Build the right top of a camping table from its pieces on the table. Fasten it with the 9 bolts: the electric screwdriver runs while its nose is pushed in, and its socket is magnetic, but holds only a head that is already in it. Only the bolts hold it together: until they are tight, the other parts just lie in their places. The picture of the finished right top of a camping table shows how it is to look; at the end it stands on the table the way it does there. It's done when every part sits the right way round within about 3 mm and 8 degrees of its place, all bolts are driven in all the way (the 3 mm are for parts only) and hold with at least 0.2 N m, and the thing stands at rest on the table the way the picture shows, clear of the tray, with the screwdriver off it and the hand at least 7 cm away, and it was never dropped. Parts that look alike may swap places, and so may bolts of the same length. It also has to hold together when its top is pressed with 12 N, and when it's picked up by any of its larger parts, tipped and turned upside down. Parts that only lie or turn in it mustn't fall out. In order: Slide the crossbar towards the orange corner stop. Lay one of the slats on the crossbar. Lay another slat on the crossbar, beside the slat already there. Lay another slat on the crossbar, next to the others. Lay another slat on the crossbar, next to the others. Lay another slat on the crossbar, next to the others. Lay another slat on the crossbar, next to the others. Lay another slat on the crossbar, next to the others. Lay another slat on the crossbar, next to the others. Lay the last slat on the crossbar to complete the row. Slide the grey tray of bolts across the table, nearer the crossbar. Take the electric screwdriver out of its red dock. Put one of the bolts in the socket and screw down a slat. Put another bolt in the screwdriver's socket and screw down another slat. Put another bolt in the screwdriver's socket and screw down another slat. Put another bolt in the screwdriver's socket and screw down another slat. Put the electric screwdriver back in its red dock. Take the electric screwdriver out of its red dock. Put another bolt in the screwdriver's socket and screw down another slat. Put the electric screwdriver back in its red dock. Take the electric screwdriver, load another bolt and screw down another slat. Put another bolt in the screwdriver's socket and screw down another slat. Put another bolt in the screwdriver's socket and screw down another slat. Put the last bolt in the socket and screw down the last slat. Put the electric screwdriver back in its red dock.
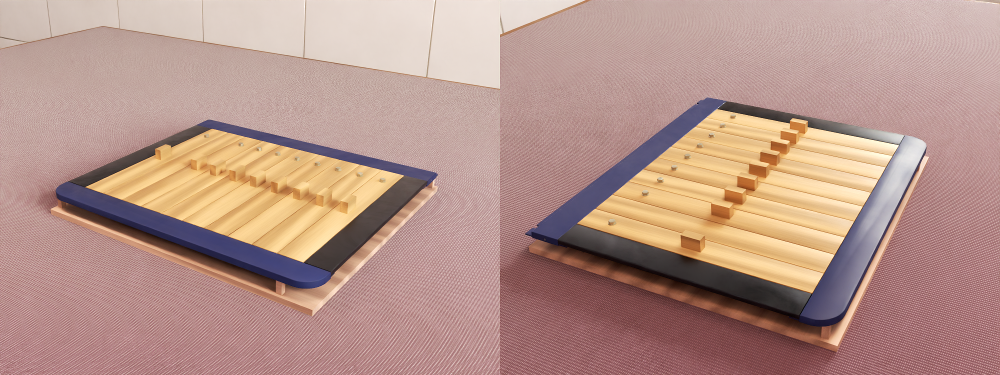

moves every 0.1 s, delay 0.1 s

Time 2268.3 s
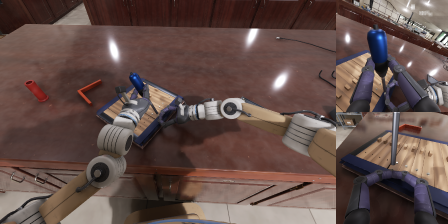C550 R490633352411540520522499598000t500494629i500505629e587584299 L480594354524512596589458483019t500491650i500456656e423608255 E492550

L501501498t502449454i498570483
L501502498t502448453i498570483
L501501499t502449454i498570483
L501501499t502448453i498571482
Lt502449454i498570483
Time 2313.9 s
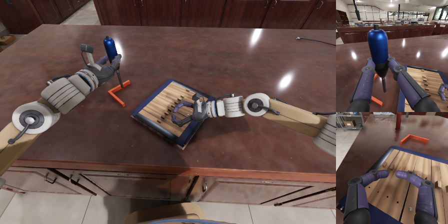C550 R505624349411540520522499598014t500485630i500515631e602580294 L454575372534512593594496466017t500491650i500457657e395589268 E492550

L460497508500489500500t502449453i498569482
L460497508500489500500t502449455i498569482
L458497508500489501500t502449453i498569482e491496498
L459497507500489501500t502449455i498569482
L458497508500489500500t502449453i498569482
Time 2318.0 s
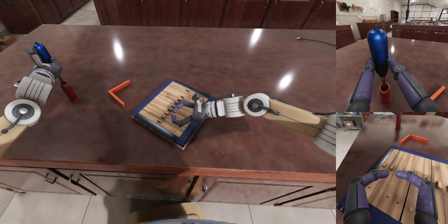C550 R505624349411540520522499598014t500485630i500515631e602580294 L386587388472513595596496529017t500491650i500457657e390586267 E492550

L500526498t502449455i498569482
L500522498t502449453i498569482
L501515498t502449455i498569482
L501508498t502449453i498569482
L500503499t502449455i498569482
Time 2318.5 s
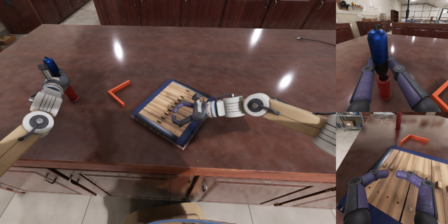C550 R505624349411540520522499598014t500485630i500515631e602580294 L386600388472513595596496529017t500491650i500457657e393590266 E492550

L500500499t502449453i498569482
Lt502449455i498569482
Lt502449453i498569482
Lt502449455i498569482
Lt502449453i498569482
L501499499t502449455i498569482
L501501499t502449453i498569482
L501503499t502449455i498569482
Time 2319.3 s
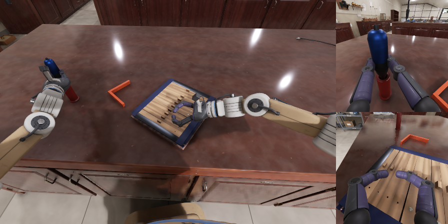C550 R505624349411540520522499598014t500485630i500515631e602580294 L386601388472513595596496529017t500491650i500457657e394590267 E492550

L501503499t502449453i498569482
L500502498t502449455i498569482
L500501498t502449453i498569482
L500501498t502449455i498569482
L501500499t502449453i498569482
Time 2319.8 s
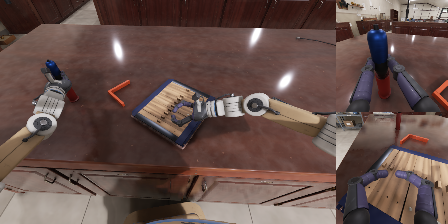C550 R505624349411540520522499598014t500485630i500515631e602580294 L386604388472513595596496529017t500491650i500457657e395590267 E492550

L500500499t502449455i498569482
L500500499t502449453i498569482
L500500498t502449455i498569482
L501500498t502449453i498569482
Lt502449455i498569482
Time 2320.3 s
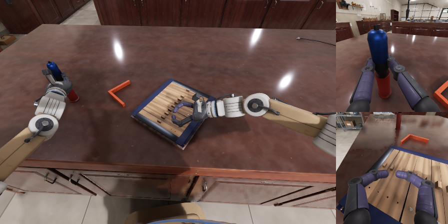C550 R505624349411540520522499598014t500485630i500515631e602580294 L386605388472513595596496529017t500491650i500457657e395591267 E492550

Lt502449453i498569482
L500498499t502449455i498569482
Lt502449453i498569482
Lt502449455i498569482
Lt502449453i498569482
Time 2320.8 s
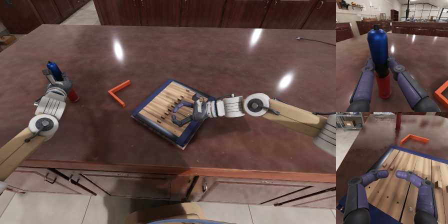C550 R505624349411540520522499598014t500485630i500515631e602580294 L386605388472513595596496529017t500491650i500457657e395591267 E492550

Lt502449455i498569482
Lt502449453i498569482
Lt502449455i498569482
Lt502449453i498569482
Lt502449455i498569482
Lt502449453i498569482
Lt502449455i498569482
Lt502449453i498569482
Lt502449455i498569482
Lt502449453i498569482
Lt502449455i498569482
Lt502449453i498569482
Lt502449455i498569482
Lt502449453i498569482
Lt502449455i498569482
Lt502449453i498569482
Lt502449455i498569482
Lt502449453i498569482
Lt502449455i498569482
Lt502449453i498569482
Lt502449455i498569482
Lt502449453i498569482
Lt502449455i498569482
Lt502449453i498569482
Lt502449455i498569482
Lt502449453i498569482
Lt502449455i498569482
Lt502449453i498569482
Lt502449455i498569482
Lt502449453i498569482
Lt502449455i498569482
Lt502449453i498569482
Lt502449455i498569482
Lt502449453i498569482
Lt502449455i498569482
Lt502449453i498569482
L501498498t502449455i498569482
R498498497500499499500 Lt502449453i498569482
R496498495500497498500 Lt502449455i498569482
R491498489501493496500 Lt502449453i498569482
R487498484502488493500 Lt502449455i498569482
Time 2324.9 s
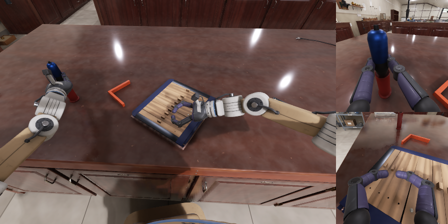C550 R503624348411542517519499598014t500485630i500515631e601579296 L386605388472513595596496529017t500491650i500457657e395591267 E492550

R484497479503483488500 Lt502449453i498569482
R485497476504480484500 Lt502449455i498569482
R492496477505477480500 Lt502449453i498569482
R501496481506476477500 Lt502449455i498569482
R511496488507478475500 Lt502449453i498569482
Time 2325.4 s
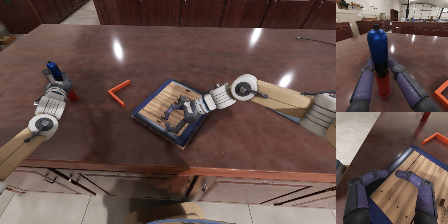C550 R497624338420560495488492599014t500485630i500515631e593570305 L386605388472513595596496529017t500491650i500457657e395591267 E492550

R519496495509480473500 Lt502449455i498569482
R529497504509483473500 Lt502449453i498569482
R536497513509486473500 Lt502449455i498569482
R539497518510489474500e470460508 Lt502449453i498569482
R538497520509492477500e474462504 Lt502449454i498569482
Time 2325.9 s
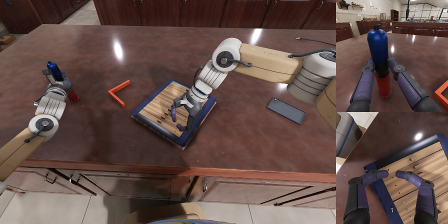C550 R509624337459590486453492588014t500485630i500515631e578551314 L386605388472513595596496529017t500491650i500457657e395591267 E492550

R536498521509495480500e477469502 Lt502449453i498569482e503499503
R533500520508497483500 Lt502449455i498569482
R526503517507497486500e480487499 Lt502449453i498569482
R521509512505498489500 Lt502449455i498569482e502500503
R513510507504499493500 Lt502449453i498569482
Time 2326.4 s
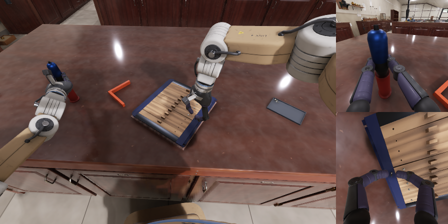C550 R527624348491600497443498582014t500485630i500515631e568537315 L386604388472513595596496529017t500491650i500457657e395591266 E492550

R507511504503500496500 Lt502449455i498569482
R505512500 Lt502449453i498569482
R502506500 Lt502449455i498569482
R501503499 Lt502449453i498569482
Lt502449455i498569482
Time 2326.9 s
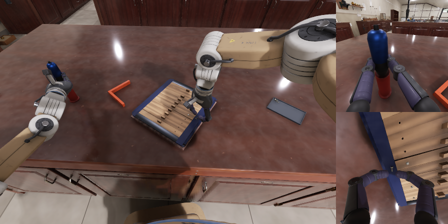C550 R531630351499600500442499582014t500485630i500515631e566539315 L386605388472513595596496529017t500491650i500457657e396591266 E492550

Lt502449453i498569482
Lt502449455i498569482
Lt502449453i498569482
Lt502449455i498569482
Lt502449453i498569482
Lt502449454i498569482
Lt502449453i498569482
Lt502449455i498569482
Lt502449453i498569482
Lt502449455i498569482
Lt502449453i498569482
Lt502449455i498569482
Lt502449453i498569482
Lt502449455i498569482
Lt502449453i498569482
Lt502449455i498569482
Lt502449453i498569482
Lt502449455i498569482
Lt502449453i498569482
Lt502449455i498569482
Lt502449453i498569482
Lt502449455i498569482
Lt502449453i498569482
Lt502449455i498569482
Lt502449453i498569482
Lt502449455i498569482
Lt502449453i498569482
Lt502449455i498569482
Lt502449453i498569482
Lt502449455i498569482
Lt502449453i498569482
Lt502449455i498569482
Lt502449453i498569482
Lt502449455i498569482
Lt502449453i498569482
Lt502449455i498569482
Lt502449453i498569482
Lt502449455i498569482
Lt502449453i498569482
Lt502449455i498569482
Lt502449453i498569482
Lt502449455i498569482
Lt502449453i498569482
Lt502449455i498569482
Lt502449453i498569482
Lt502449455i498569482
Lt502449453i498569482
Lt502449455i498569482
Lt502449453i498569482
Lt502449455i498569482
Lt502449453i498569482
Lt502449455i498569482
Lt502449453i498569482
Lt502449455i498569482
Lt502449453i498569482
Lt502449455i498569482
Lt502449453i498569482
Lt502449455i498569482
Lt502449453i498569482
Lt502449455i498569482
Lt502449453i498569482
Lt502449455i498569482
Lt502449453i498569482
Lt502449455i498569482
Lt502449453i498569482
Lt502449455i498569482
Lt502449453i498569482
Lt502449455i498569482
Lt502449453i498569482
Lt502449455i498569482
Lt502449453i498569482
Lt502449455i498569482
Lt502449453i498569482
Lt502449455i498569482
Lt502449453i498569482
Lt502449455i498569482
Lt502449453i498569482
Lt502449455i498569482
R501499498500498500500 Lt502449453i498569482
R501500498500495500500 Lt502449455i498569482
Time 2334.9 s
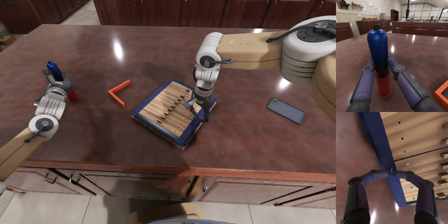C550 R531630351499600500442499581014t500485630i500515631e566539315 L386605388472513595596496529017t500491650i500457657e396591267 E492550

R501502498500495500500 Lt502449453i498569482
R501503498500496500500 Lt502449455i498569482
R501503498 Lt502449453i498569482
R501503498 Lt502449455i498569482
R501502498 Lt502449453i498569482
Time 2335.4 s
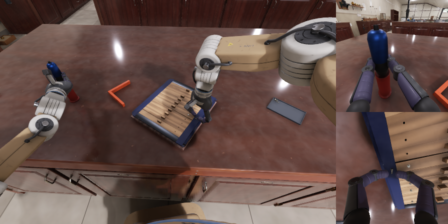C550 R531632351499600500437499577014t500485630i500515631e565540315 L386605388472513595596496529017t500491650i500457657e396591267 E492550

R501501499 Lt502449455i498569482
R501501499 Lt502449453i498569482
R501501498 Lt502449455i498569482
Lt502449453i498569482
R501500498 Lt502449455i498569482
